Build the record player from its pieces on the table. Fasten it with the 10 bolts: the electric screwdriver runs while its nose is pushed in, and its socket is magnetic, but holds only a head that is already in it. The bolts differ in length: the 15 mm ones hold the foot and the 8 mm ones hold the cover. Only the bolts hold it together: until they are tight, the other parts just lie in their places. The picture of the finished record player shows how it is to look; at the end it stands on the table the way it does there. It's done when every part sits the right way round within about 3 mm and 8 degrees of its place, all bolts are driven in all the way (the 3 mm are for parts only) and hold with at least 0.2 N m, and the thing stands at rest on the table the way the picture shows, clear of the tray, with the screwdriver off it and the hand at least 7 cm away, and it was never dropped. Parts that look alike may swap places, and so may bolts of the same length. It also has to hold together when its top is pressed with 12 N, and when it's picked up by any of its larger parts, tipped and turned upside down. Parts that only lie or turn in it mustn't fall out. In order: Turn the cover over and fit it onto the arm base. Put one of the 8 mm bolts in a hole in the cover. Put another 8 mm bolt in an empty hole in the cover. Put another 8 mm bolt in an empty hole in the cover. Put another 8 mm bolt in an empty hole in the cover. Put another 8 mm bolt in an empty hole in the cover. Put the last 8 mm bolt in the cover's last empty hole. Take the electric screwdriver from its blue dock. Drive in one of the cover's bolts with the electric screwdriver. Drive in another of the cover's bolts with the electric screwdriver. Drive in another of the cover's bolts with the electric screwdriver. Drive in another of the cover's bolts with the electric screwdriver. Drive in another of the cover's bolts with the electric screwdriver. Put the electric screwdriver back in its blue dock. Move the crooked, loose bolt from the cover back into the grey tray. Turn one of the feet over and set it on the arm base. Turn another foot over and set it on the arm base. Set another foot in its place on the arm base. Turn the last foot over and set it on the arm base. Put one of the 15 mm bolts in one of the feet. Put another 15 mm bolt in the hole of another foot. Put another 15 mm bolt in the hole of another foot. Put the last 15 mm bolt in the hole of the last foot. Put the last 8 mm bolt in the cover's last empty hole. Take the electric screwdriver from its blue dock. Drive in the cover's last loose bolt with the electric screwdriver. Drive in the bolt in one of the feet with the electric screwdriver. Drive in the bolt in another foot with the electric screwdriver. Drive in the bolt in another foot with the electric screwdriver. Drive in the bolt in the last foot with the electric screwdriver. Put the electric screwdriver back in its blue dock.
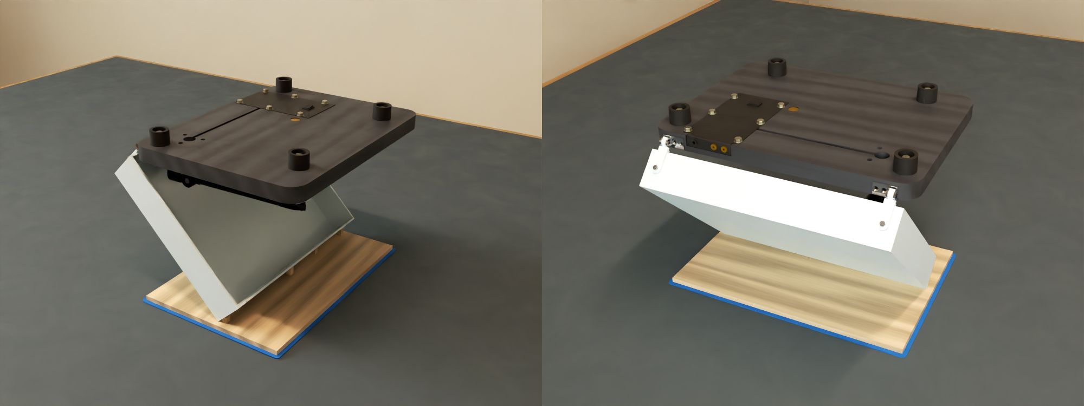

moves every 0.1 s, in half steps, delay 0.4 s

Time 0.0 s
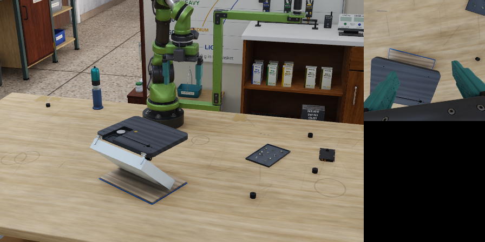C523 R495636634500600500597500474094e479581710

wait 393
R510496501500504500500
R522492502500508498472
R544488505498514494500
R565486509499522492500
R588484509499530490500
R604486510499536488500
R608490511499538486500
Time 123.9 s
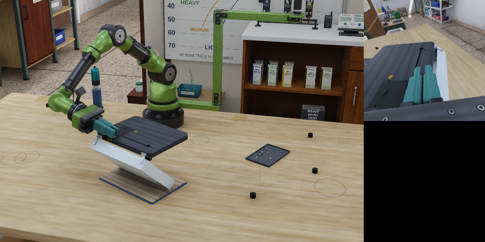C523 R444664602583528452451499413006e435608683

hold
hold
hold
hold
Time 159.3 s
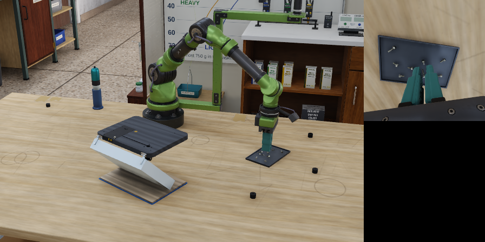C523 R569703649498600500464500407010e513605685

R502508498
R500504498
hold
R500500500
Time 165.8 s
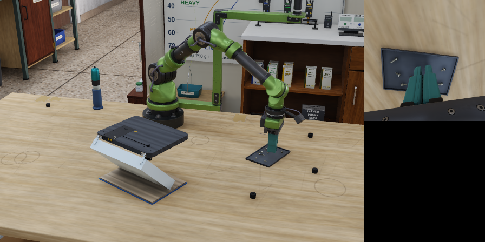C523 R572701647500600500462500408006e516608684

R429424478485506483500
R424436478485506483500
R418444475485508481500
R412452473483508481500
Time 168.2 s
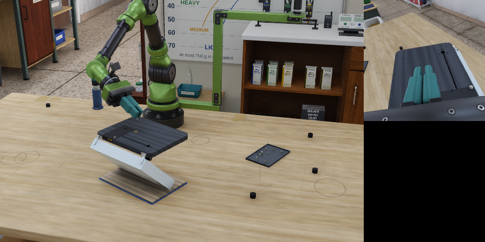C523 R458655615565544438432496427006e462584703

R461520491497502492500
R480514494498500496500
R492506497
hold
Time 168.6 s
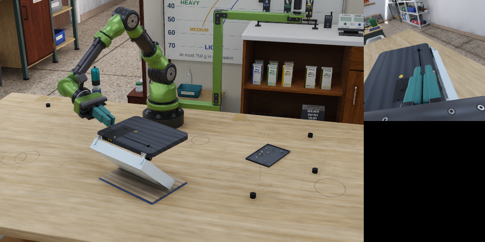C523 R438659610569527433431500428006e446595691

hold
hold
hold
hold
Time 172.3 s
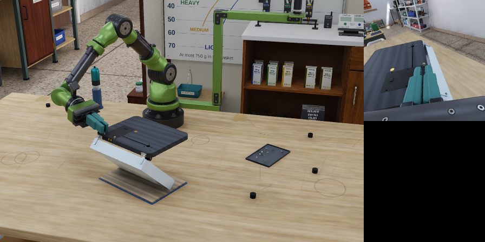C523 R434664610570524433430501428006e440601688

R498502500
R498504500
R498506500
R498506500
R500506500
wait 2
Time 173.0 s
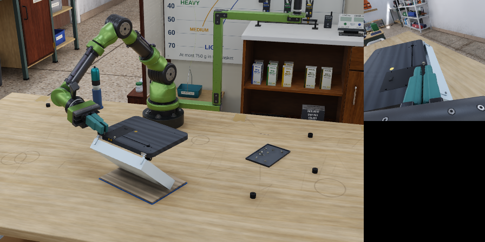C523 R434664610570524433430501428006e440601687

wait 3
R500504500
R500504502502500500514
R500504502500500500508
hold
hold
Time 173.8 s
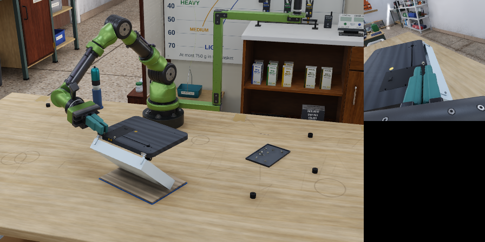C523 R434664610570523433430501428006e439601687

hold
hold
hold
hold
R498496500
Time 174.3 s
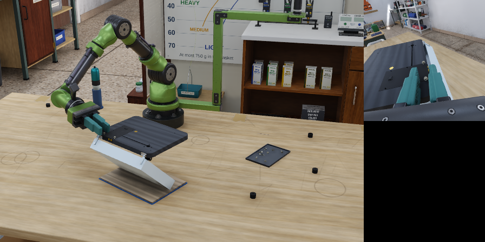C523 R434665610570523432430501428020e439602687

R496490502
R494484506
R491480507
R491480507
hold
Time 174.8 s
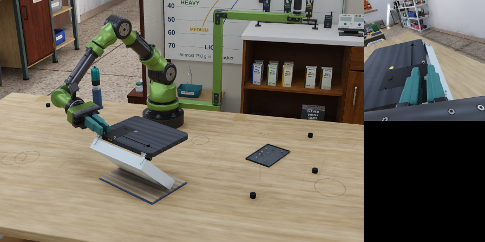C523 R434665610570523433430501428014e439602687

hold
R502500500
hold
hold
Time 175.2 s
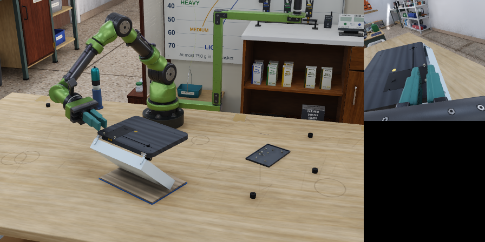C523 R432661611570523432430501428014e440600689

R500500500
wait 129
R504496500500500502500
R508488503498500506500
R518478505493496513500
R529472510488492523496
R539470513483488533500
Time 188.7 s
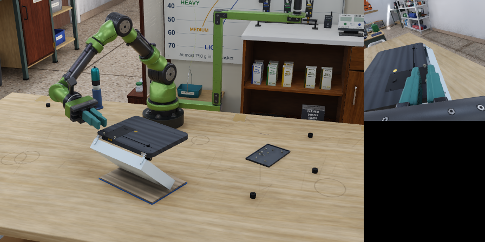C523 R432660611570523432430501428014e440600689

R549472516477486542500
R557478519472482548506
R563484521472478552500
R564488523474476552500
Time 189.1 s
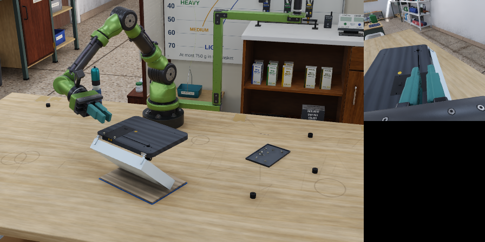C523 R437655613569528433434487426014e444595692

R567490521474474550500
R569494522474472550500
R568496523474470548500
R570498526476470548500
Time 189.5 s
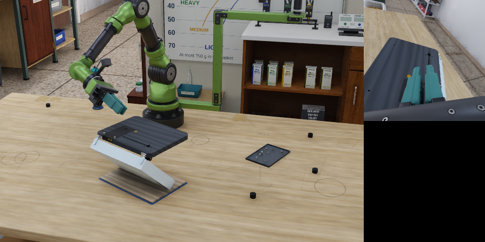C523 R450651617566540436456451424010e454587701

R570500524476468548500
R570502524478466546500
R570504526478464546500
R572504526478462544500
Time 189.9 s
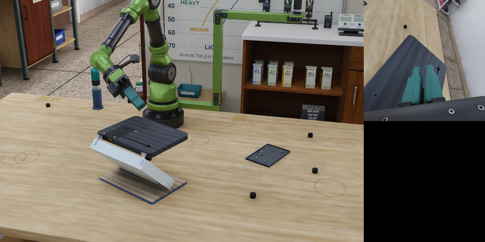C523 R464650622562551441495427432010e464582711

R574506524480460545500
R574508522481460543500
R574508524483458543500
R574508526483456541500
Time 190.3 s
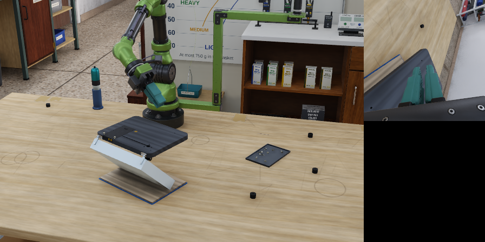C523 R480650627556563446538423449010e472579722

R574508526483456539500
R574510528485454539500
R574510528487452539500
R572510526487452537500
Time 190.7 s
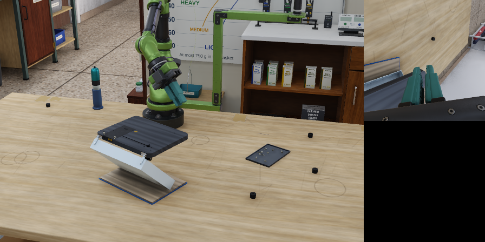C523 R496652633549573453573436477010e476579730

R572514526489452535500
R574514526489450533500
R574516528491448533500
R572520528493446532500
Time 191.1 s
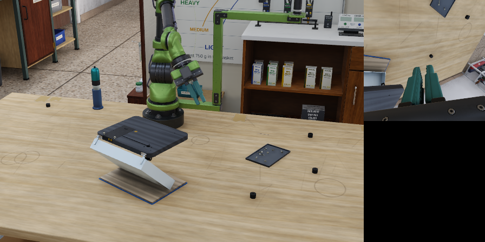C523 R512654638542582460591460513010e478579733

R572524528494446530500
R572526528494446530500
R572526528496444528500
R570526528498444526500
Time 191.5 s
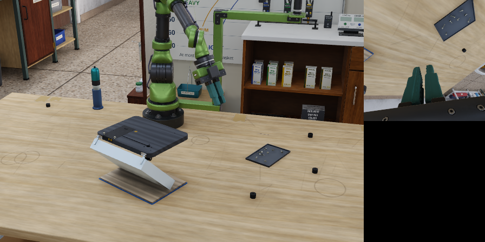C523 R528658644533589468586486550010e478579729

R566530525498444526500
R566534525500442524500
R566534523502442522500
R566536523502442520500
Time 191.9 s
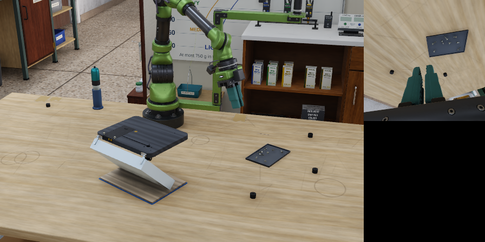C523 R544663650525594477559504581010e480580718

R568542525502440520500
R566550525505442518500
R564558523507444517500
R561566521507448515500
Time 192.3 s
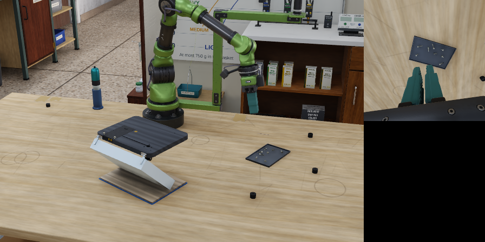C523 R558670655515598487518511598010e486585702

R555574518507454511500
R545576514506466506500
R533574511504478504500
R521560508502488502500
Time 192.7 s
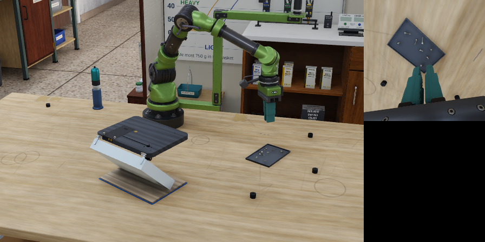C523 R573682661505600495474506596010e499595689

R512542505e513526485
R504522502
hold
hold
